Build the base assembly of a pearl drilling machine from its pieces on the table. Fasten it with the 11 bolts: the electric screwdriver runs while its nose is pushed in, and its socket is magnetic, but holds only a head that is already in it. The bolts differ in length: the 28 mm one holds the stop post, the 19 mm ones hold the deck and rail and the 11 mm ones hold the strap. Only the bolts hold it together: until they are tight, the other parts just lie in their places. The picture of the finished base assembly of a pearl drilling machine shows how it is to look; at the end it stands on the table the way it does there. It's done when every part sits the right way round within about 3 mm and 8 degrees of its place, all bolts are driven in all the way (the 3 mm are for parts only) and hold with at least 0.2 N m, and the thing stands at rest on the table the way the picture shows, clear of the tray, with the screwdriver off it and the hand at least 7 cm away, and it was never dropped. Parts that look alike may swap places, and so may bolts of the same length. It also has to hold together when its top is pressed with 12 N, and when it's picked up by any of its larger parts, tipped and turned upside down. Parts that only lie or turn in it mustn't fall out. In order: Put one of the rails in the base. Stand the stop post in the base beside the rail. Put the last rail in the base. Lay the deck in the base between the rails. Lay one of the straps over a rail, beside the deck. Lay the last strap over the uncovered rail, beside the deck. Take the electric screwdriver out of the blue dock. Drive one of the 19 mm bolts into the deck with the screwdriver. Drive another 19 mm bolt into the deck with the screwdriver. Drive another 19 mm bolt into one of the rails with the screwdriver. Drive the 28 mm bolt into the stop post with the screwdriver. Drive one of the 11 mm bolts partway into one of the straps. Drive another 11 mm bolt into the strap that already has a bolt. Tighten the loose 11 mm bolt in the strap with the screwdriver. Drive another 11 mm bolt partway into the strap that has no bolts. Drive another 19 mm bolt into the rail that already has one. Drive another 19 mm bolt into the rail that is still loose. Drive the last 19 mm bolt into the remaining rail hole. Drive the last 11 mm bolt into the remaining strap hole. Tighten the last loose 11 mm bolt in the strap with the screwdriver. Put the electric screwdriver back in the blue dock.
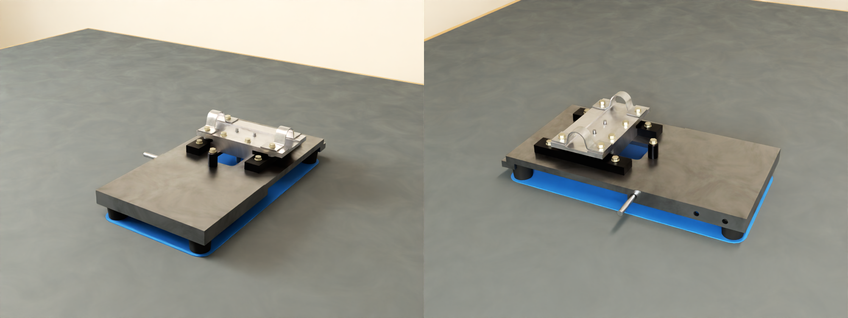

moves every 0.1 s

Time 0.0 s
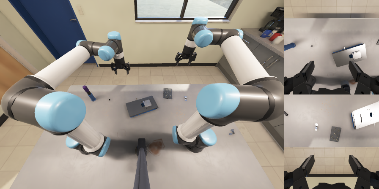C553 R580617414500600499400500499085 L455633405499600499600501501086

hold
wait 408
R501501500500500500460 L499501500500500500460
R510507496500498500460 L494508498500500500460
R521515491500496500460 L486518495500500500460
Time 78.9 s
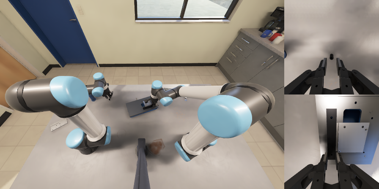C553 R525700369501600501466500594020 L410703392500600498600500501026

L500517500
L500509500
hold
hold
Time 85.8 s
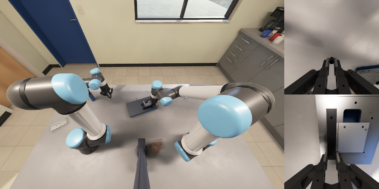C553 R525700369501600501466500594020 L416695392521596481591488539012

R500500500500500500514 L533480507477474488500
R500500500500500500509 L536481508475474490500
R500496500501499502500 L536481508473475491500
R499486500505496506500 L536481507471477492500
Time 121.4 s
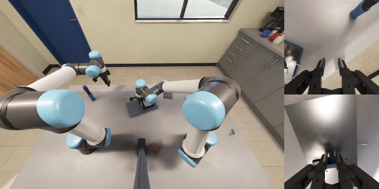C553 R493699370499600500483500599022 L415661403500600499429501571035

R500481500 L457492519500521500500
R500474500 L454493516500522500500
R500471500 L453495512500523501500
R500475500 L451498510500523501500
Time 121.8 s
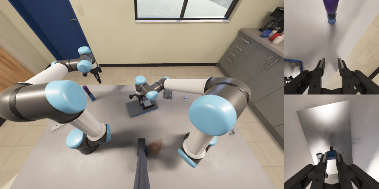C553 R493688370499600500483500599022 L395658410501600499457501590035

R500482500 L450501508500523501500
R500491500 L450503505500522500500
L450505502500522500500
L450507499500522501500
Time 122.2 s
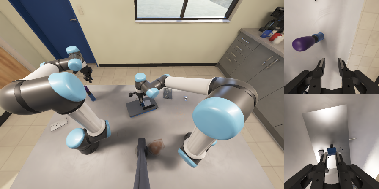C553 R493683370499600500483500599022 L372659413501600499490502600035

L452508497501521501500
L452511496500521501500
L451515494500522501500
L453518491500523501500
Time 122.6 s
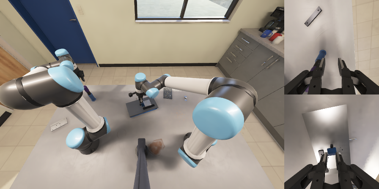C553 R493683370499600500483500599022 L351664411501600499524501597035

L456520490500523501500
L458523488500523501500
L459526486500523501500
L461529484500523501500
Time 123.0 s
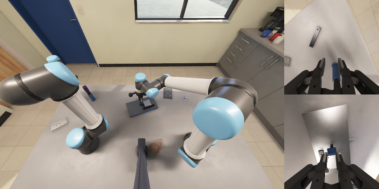C553 R493683370499600500483500599022 L331675406501600499556501583035

L465530483500522500500
L469531482500521500500
L474529484501519501500
L479524486500516501500
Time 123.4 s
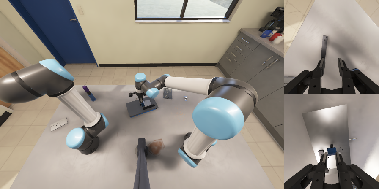C553 R493683370499600500483500599022 L317688398501600499579499561035

L486517490500511501500
L494508495500505501500
hold
L500500500
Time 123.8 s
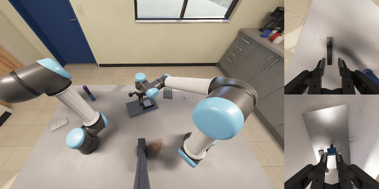C553 R493683370499600500483500599022 L314692395501600499585500552035

hold
hold
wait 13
L499507500
L497519499500501500500
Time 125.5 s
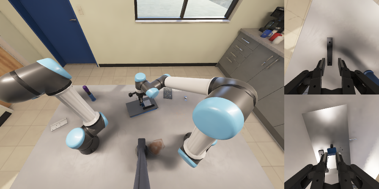C553 R493683370499600500483500599022 L313695395501600499585500552035

L496528499
L496531499500501500500
L497528499
L499519500
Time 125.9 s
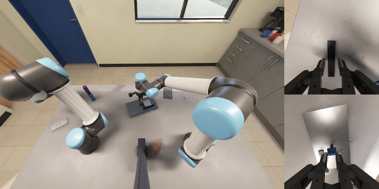C553 R493683370499600500483500599022 L312707395501600499586500551035

L500511500
hold
hold
hold
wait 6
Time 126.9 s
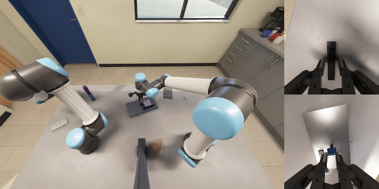C553 R493683370499600500483500599022 L312709395501600499586500551035

L500500500500500500465
hold
hold
hold
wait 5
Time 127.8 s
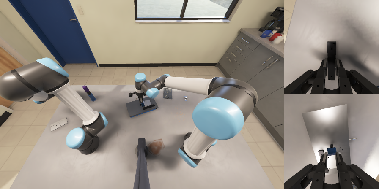C553 R493683370499600500483500599022 L312709395501600499586500551020

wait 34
L500498500
L503487502498503497500
L507474506495506493500
L517468516493507490500
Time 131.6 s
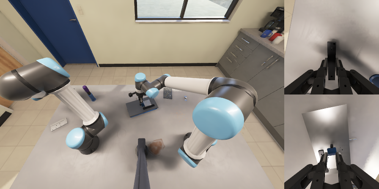C553 R493683370499600500483500599022 L314702397507600494589497546020

L527471526492508488500
L533477531492509488500
L536481533492509487500
L537482533493508487500
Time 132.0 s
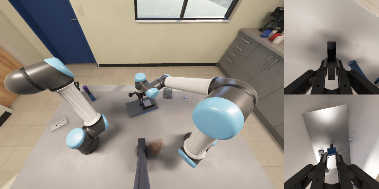C553 R493683370499600500483500599022 L329692410522596481592486535020

L539482531494508487500
L542483528494508486500
L544483525494508485500
L545484520494507485500
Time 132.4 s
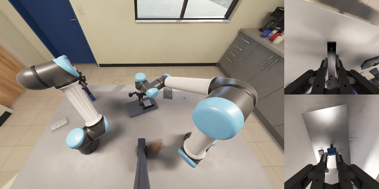C553 R493683370499600500483500599022 L347684422537587469592470526020

L547484518494507484500
L548484515495507484500
L549484512495507484500
L550485509495507485500
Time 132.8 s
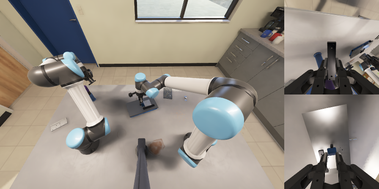C553 R493683370499600500483500599022 L368677428551575458586452519020

L551486507495506485500
L551486506496506484500
L550487505496506484500
L552486504496505484500
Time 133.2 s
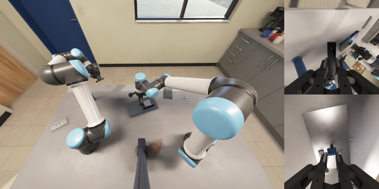C553 R493683370499600500483500599022 L390671430562560449575435514020

L552486504496504484500
L551486505496504484500
L552487505496504483500
L551487504497503483500
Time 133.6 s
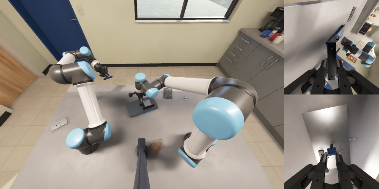C553 R493683370499600500483500599022 L413666432570542442559420513020

R501499502501499502513 L551487503497502483500
R505491510506494507500 L551487501497502483500
R509482519512489513500 L551488498497502483500
R512474526518486518500 L551489495497501483500
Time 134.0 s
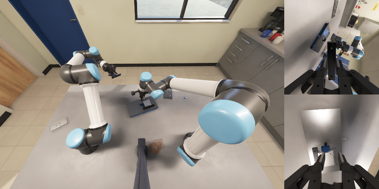C553 R496678376484598511473485595035 L435660432576522438539409515020

R514471530522484520500 L551490492497501482500
R514469531525484519500 L550491489497501482500
R514469532526485518500 L549492487497500483500
R514469532528486517500 L548492484497500483500
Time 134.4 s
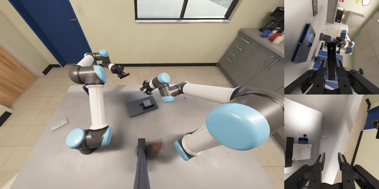C553 R502664390452579538463443573035 L457656427578500437515403518020

R515469532530487517500 L547493482498499482500
R515469532530488515500 L547494479498499482500
R514470531530490514500 L546495476497499483500
R511476525525493512500 L543496474497499484500
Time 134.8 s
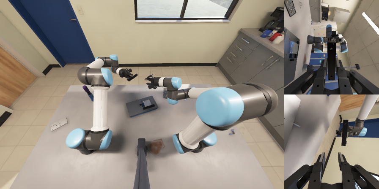C553 R509651403431546556469412535035 L477654418576479439489403520020

R507483518519496509500 L538498475497499485500
R503491510510498505500 L530499480498499488500
L522499485498499492500
L511499492499499496500
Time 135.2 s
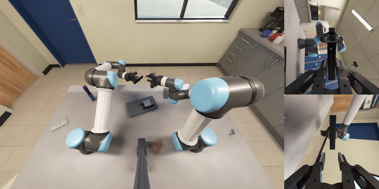C553 R510647406427535559473406523035 L489653410573466441474406523020

hold
hold
hold
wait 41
R499500500
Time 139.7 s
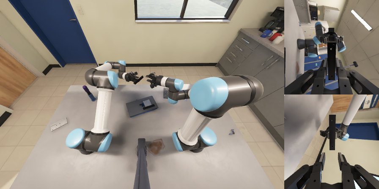C553 R510647406427535559474406523035 L489653410573466441474406522020

R494502505
R487505511
R483506514
R483507514
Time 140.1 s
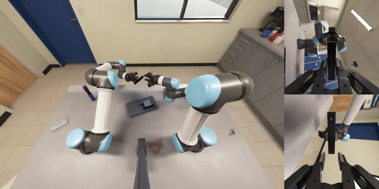C553 R504649411427535559473406523035 L489653410573466441474406522020

R486506511
R489505508
R493503505501500501500
hold
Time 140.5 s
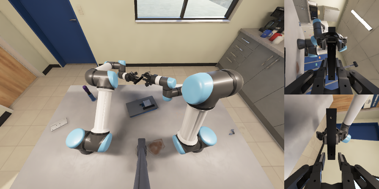C553 R500651414427534559474406522035 L489653410573466441474406522020

hold
hold
R500500500500500500465
hold
hold
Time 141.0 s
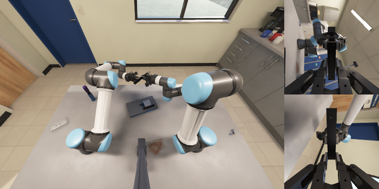C553 R500651414427534559474406522020 L489653410573466441474406522020

hold
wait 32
L500500500500500500515
hold
hold
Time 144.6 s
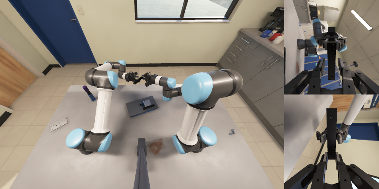C553 R500651414427534559474406522020 L489653410573466441474406522035

hold
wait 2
L494503505501500501500
L484508513504500504500
L471512511508499507540
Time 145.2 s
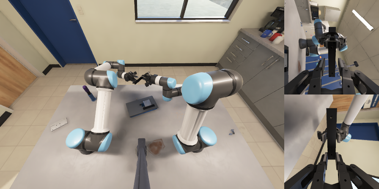C553 R500651414427534559474406522020 L486655412574469440476405520035

L461512501512499511540
L459509486513499512540
L463504470513500512511
R502505497495501497500 L465502460513501512500
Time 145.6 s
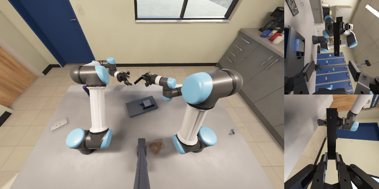C553 R500651414427534559474406522020 L469659406578491438491401503084

R507516491486503492500 L466501459512501512500
R511526484478506488500 L463502461512501512500
R514532480473508484500 L460503464513501511500
R516535478471509481500 L458505467513501511500
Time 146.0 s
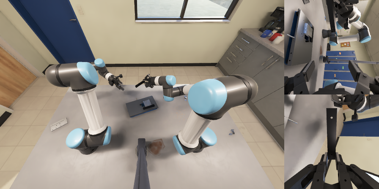C553 R504662409439561551463421549020 L452661390577513438505401487084

R516535476470510480500 L458507469512502512500
R517533476472511480500 L458508470512502512500
R517532476473512479500 L456508471512502512500
R517533477475513478500 L455508472511502511500
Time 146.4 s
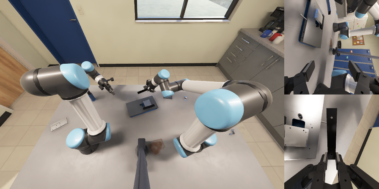C553 R512678398468592525456463582020 L433664376573535441521407470084

R516533478477513477500 L455509474511502511500
R513530482482511481500 L454509474511502511500
R508526489488508488500 L453509474511503512500
R503518495494504494500 L453509474511503512500
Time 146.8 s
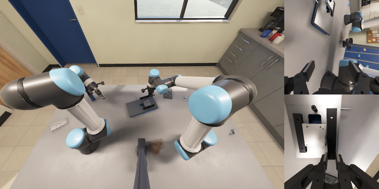C553 R517691391497600502465497594020 L413668365566555448534417455084

L453509475511503511500
R500500500 L453508475510503511500
L453508474510503512500
L455509475510503512500
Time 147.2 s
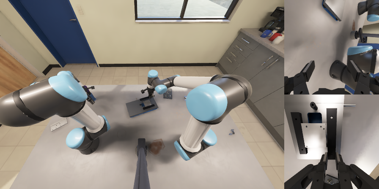C553 R518693390499600500466500594020 L392673354555572457544431442084

L453510476510503512500
L452510478510503512500
L452510480510503512500
L452511482509503512500
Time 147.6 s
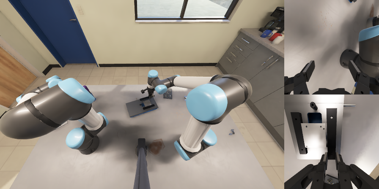C553 R518693390499600500466500594020 L371677344541585468552449431084

L452513483509503512500
L450514484509504512500
L451514485509504512500
L450514486510503513500
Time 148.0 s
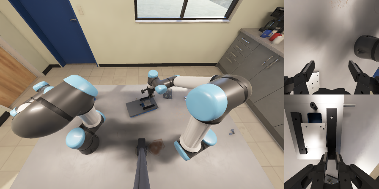C553 R518693390499600500466500594020 L350684337526595480556469424084

L450515489510503513500
L450516491509503512500
L453516493508502512500
L459514494507502511500
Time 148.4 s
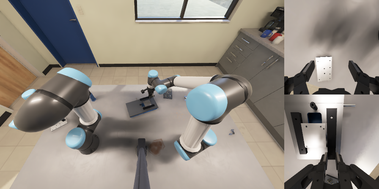C553 R518693390499600500466499594020 L328691333509599493558489419084

L468510496506502509500
L479507498504502506500
hold
L498501500
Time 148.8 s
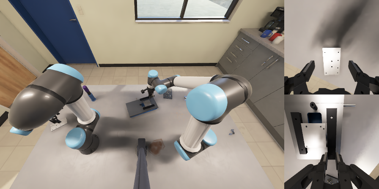C553 R518693390499600500466500594020 L319694332502600499557499418084

hold
L500500500
hold
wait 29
R500504500500500499500
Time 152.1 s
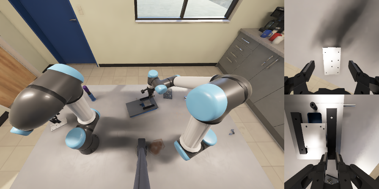C553 R518693390499600500466500594020 L319694332501600499556499417084

R499512500
R499514500500500499500
R500509499500500499500
R501505498
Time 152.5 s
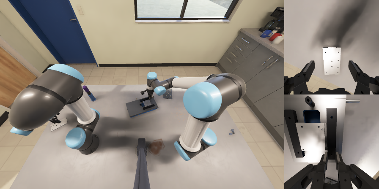C553 R518698390502600500466500594020 L319694332501600499556499417084

R501503499
R500502499
R500502500
R500502500
